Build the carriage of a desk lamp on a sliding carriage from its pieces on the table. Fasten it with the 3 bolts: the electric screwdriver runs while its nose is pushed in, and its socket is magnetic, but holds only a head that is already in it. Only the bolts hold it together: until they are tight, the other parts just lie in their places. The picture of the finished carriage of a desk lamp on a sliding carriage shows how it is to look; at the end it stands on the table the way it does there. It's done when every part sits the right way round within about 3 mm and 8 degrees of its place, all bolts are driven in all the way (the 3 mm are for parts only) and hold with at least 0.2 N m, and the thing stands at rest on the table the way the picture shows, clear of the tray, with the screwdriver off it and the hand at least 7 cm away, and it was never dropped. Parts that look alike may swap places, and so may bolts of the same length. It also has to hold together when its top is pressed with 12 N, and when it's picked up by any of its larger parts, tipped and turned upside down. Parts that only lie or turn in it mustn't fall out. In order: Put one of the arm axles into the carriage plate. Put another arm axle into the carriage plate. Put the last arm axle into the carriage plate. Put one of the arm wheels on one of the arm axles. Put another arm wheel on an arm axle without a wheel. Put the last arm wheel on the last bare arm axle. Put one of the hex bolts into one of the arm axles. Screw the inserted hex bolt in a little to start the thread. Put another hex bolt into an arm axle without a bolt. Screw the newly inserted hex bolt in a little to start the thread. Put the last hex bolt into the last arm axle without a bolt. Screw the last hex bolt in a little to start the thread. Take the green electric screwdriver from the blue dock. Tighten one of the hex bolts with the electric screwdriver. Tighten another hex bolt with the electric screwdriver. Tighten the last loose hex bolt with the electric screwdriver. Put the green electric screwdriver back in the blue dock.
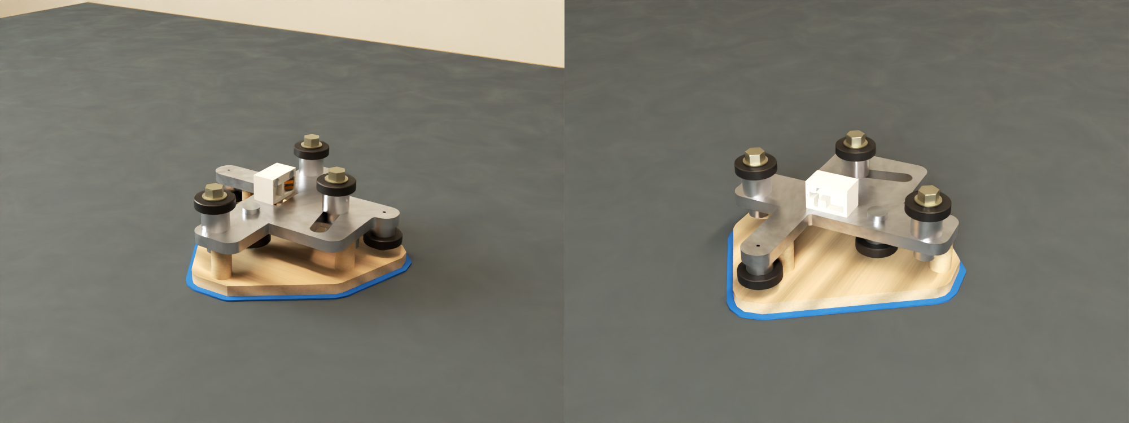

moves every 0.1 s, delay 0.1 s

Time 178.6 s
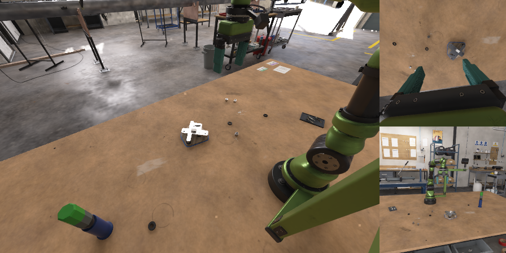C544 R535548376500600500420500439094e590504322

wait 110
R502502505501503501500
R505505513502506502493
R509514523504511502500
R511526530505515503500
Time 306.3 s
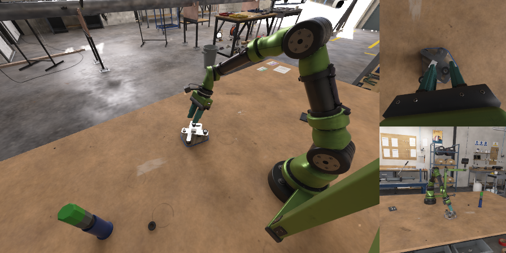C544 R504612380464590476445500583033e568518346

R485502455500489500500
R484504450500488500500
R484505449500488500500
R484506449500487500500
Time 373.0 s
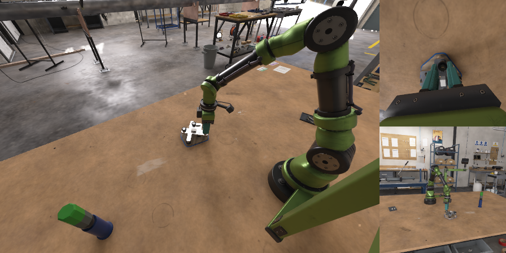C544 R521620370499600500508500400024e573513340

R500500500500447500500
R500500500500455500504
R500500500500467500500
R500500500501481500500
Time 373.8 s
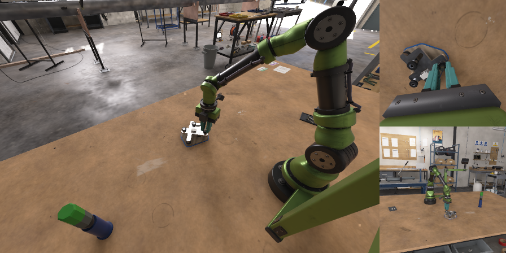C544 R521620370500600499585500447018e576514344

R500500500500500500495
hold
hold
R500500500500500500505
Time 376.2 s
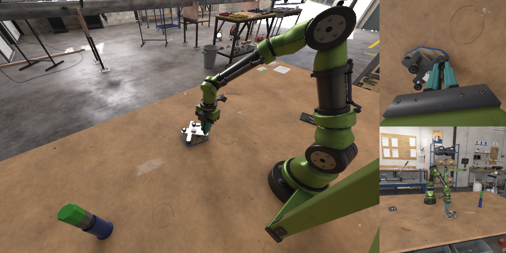C544 R521620370500600500571500429013e575514343

R500502500500554500500
R500502500500556500500
R500502500500556500500
R500502500500556500500
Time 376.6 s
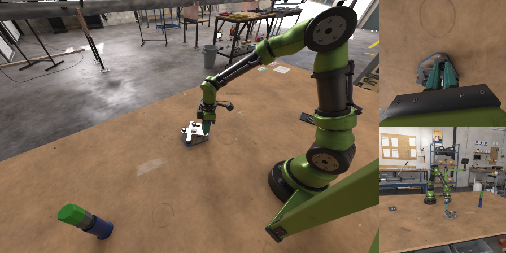C544 R521620371499600500501500400013e573513340

R500502500500555500500
R500502499500555500500
R500502499500556500500
R500502499500556500500
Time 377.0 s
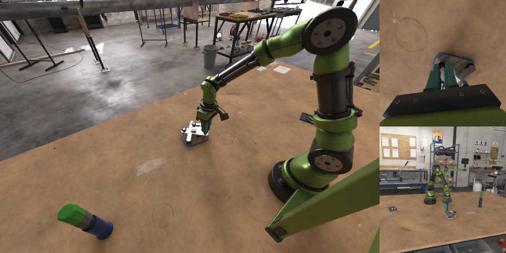C544 R521620371500600500428500431013e570513336

R500502499499556500500
R500502499499556500500
R500502499500556500500
R500502499500555500500
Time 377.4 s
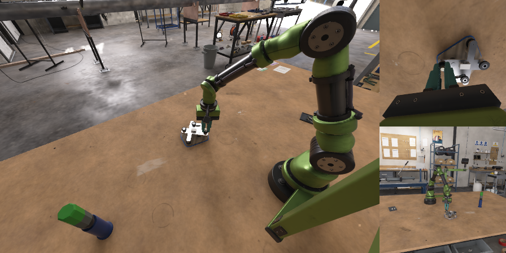C544 R521620371500600500400500506013e567513332

R500502499500555500500
R499502499500556500500
R499502499500555500500
R499502499500550501500
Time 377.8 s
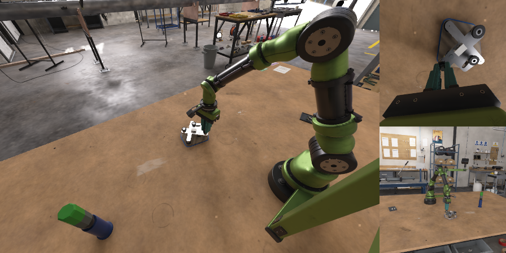C544 R521620371501600500436500577013e564513328

R499502499500540501500
R499502499500527501514
R499502499500514500504
hold
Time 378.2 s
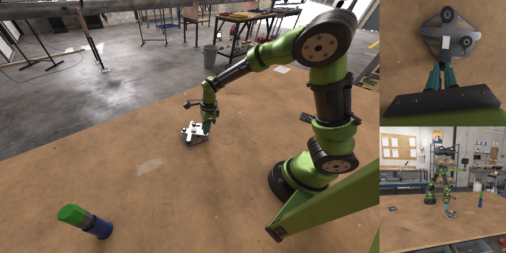C544 R521620371500600500490500600013e562514325

hold
hold
hold
hold
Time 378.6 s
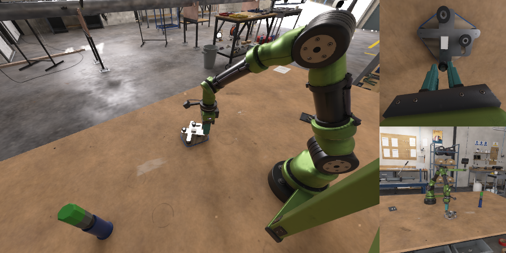C544 R521620370500600500494500600018e561514325

hold
R500500500500496501500
R500500500500485500500
R500500500500472500500
R500500501500459500500
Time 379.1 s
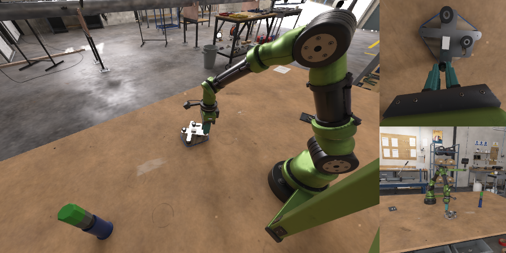C544 R521620370500600500485500599017e562514326

R500500500500451500500
R500499500500447500500
R500500500500445500500
R500500500500444500500
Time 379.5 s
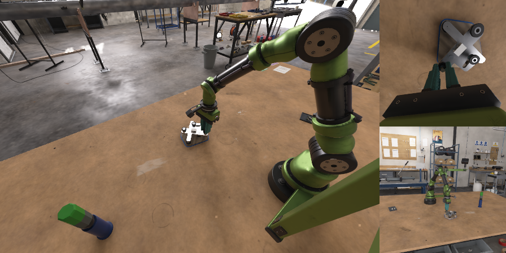C544 R521620370500600500426500567017e565513329

R500500500500444500500
R500499500500445500500
R500499500500445500500
R500500500500445500500
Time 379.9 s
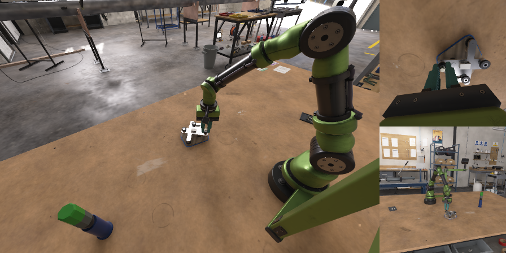C544 R521620370500600500400500490017e568513333

R500500500500445500500
R500500500500445499500
R500500500500445499500
R500500500500444500500
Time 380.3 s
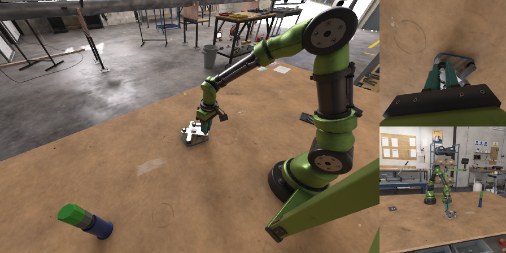C544 R521620370500600500439500420017e570513337

R500499500500444500500
R500500500500445500500
R500500500500446500500
R500500500500446500500
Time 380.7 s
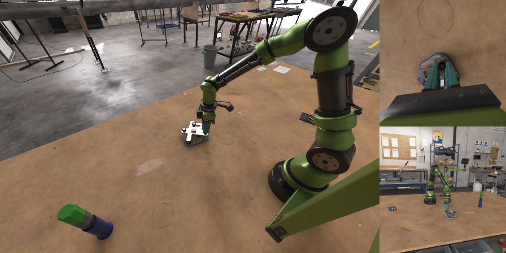C544 R521620370500600500517500402017e573513340

R500500500500450500500
R500500500500461500500
R500500500500474500493
R500500500500487500500
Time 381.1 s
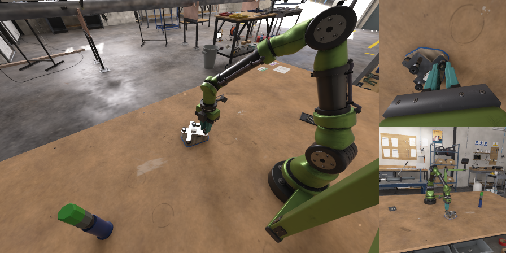C544 R521620370499600500578501437017e576514344

hold
R500500500500500500504
R500500500500500500504
R500500500500500500504
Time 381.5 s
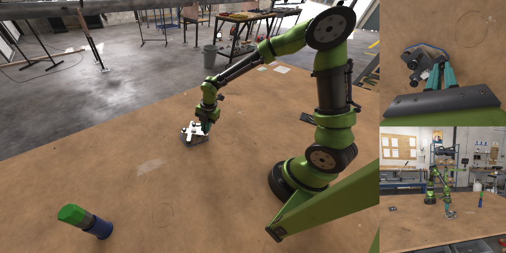C544 R521620370499600500584501446014e576514344

hold
hold
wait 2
R500500500500504500500
R500501500500514500500
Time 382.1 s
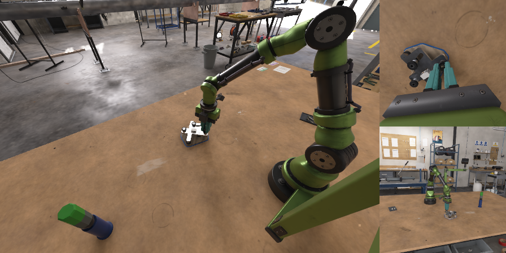C544 R521620370499600500584501446013e576514344

R500502500500527500500
R500502500500540500500
R500502500500548500500
R501502500500552500500
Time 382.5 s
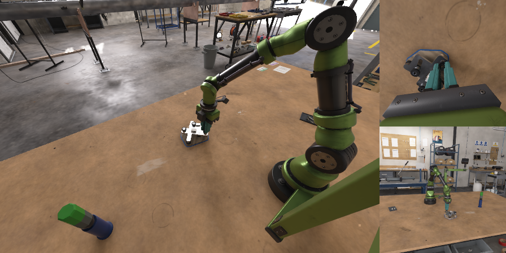C544 R521620370499600500559501419013e575513342

R501502500499554500500
R500502499499554500500
R500501499500554500500
R500501499500555500500
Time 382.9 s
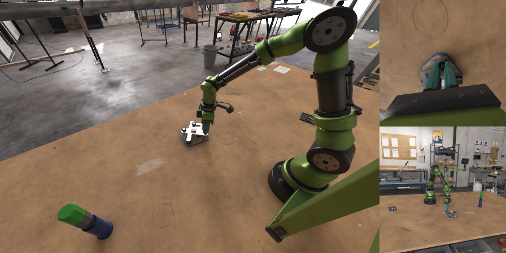C544 R521620371500600500485500401013e572513339

R500502499499555500500
R500502499499554500500
R500502499500553500500
R500502499500553500500
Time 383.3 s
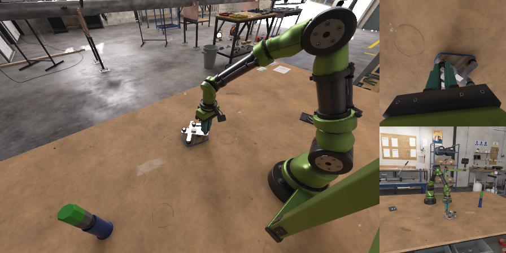C544 R521620371500600500418500442013e569513335

R500502499499554500500
R500501499499554500500
R500501499500554500500
R499501499500554500500
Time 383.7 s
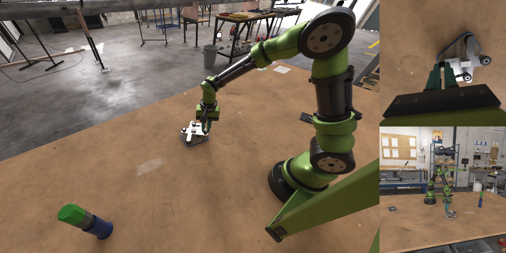C544 R521620371500600500402500518013e567513332

R499501499500553501500
R499501499500553501500
R499501499500551501500
R499501499500543500500
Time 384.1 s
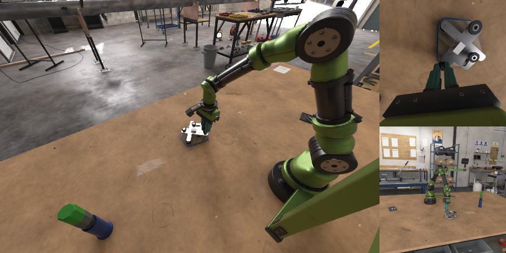C544 R521620371500600500444500583013e564513328

R498501500500533500500
R498501502500520501500
R498501503500510501500
hold
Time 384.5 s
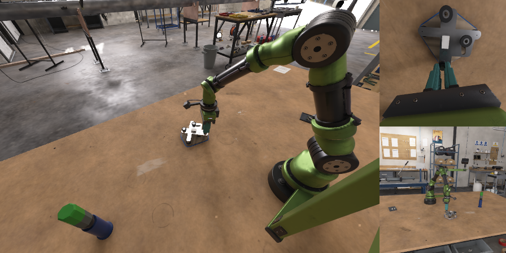C544 R521620371500600500491501600013e562514325

hold
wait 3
R498501502
R498501500
R499501498
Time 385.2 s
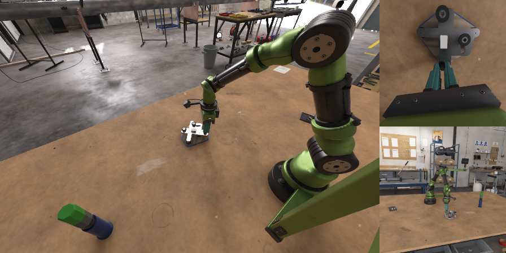C544 R521620371500600499495501600013e561514325

R499501497
R499501496
hold
hold
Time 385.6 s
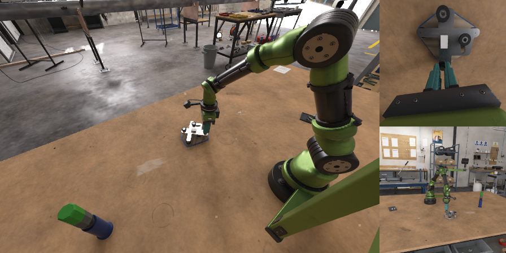C544 R521620370500600501495499600013e562514325

hold
hold
R499501498
R499500499
R499500500499499500515
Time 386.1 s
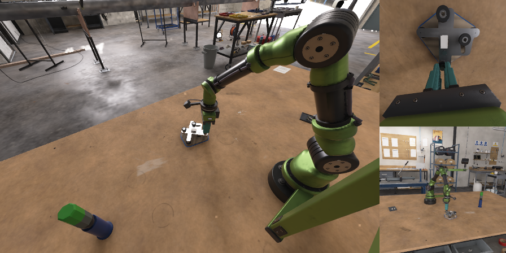C544 R521620370500600501495499600013e562514325

R499500500499499500511
hold
R499500500
hold
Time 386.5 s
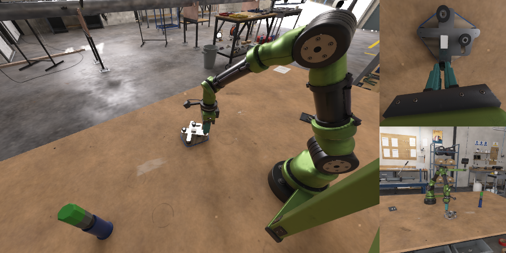C544 R521620370500600500494500600014e562514325

hold
hold
hold
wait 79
R504492501500501500500
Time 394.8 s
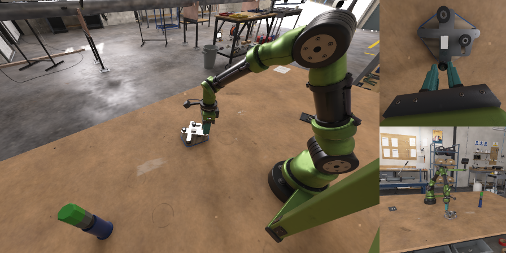C544 R521620370500600500494500600024e562514325

R510483502500502500493
R524482505500505500500
R540488509500508500500
R550495512500510500500
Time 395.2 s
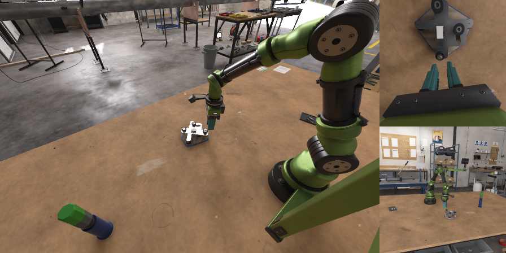C544 R528614372500600500499500600018e567511324

R553500514500510500500
R553503513500510499500
R552503512500510499500
R551502513500510500500
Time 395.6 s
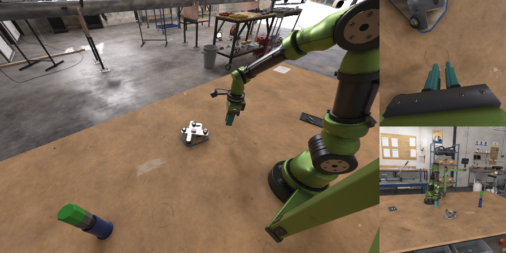C544 R551614378500600500514500599017e577507325

R552502514500510500500
R552502513500510499500
R553502513500510499500
R552502513500510500500
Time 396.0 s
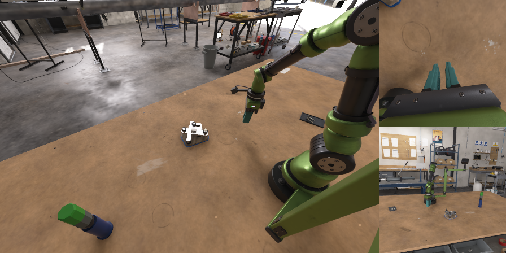C544 R570615383500600500527500596017e584506327

R552502513500511500500
R552502514500511499500
R552502514500510499500
R551503513500510499500
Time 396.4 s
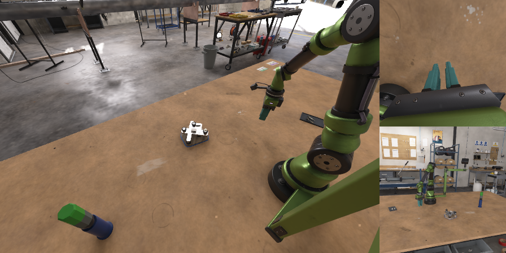C544 R596616390500600500544501590017e586506332

R552503513500510499500
R552503513500510500500
R552503512501510500500
R552503512501510499500
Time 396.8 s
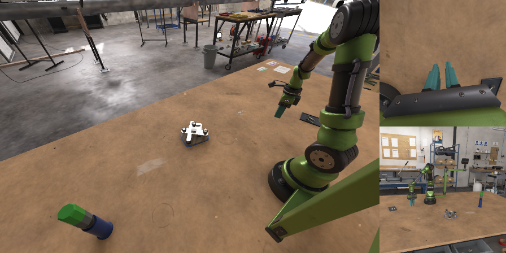C544 R618617396499600499557501582017e588510342

R553503512500510499500
R552503512500510500500
R551503513500510500500
R552503513500510499500
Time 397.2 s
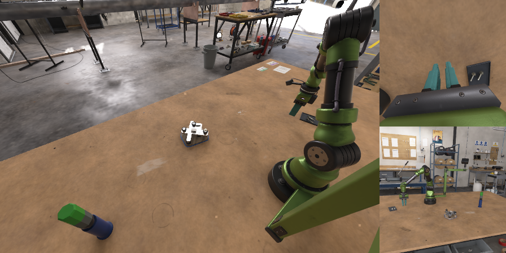C544 R641618402499600500568501573017e595516355

R553502513501510499500
R552502512501510500500
R550503512500510500500
R541504510500508499500
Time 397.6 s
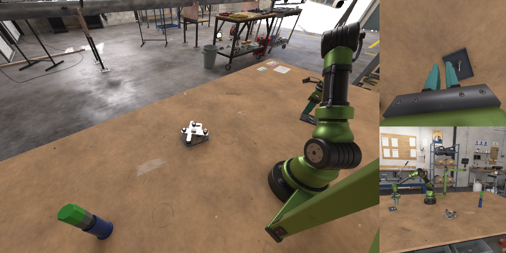C544 R663619407499600500579501562017e606525366

R528504506501505499500
R515503503501503500500
hold
R500500501
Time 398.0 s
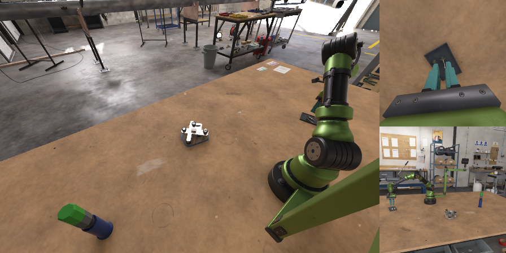C544 R674621410499600500583501556017e614531371

hold
hold
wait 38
R500494500
R501486500500500500493
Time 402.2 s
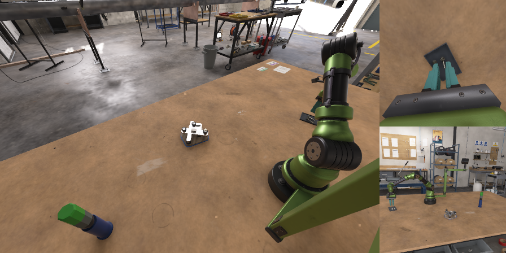C544 R673621410500600500583500556017e614532371

R505490494500499500500
R510504485500498500500
R512514482500498500500
R509516487500498500500
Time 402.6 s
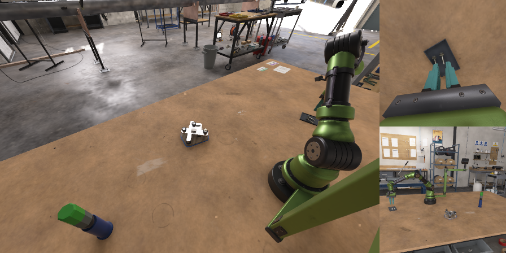C544 R676618407500600500582500557017e615530369

R505511493
R502505497
hold
R500500500
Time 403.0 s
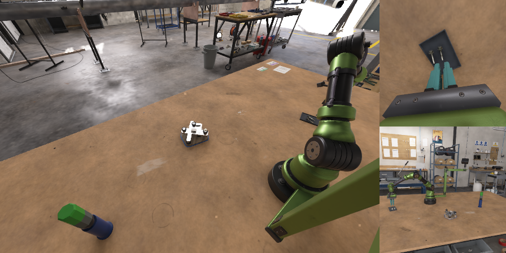C544 R678623403500600500581500559010e618531369

hold
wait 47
R500501501496500497500
R500502501491500494500
R499503501489500492500
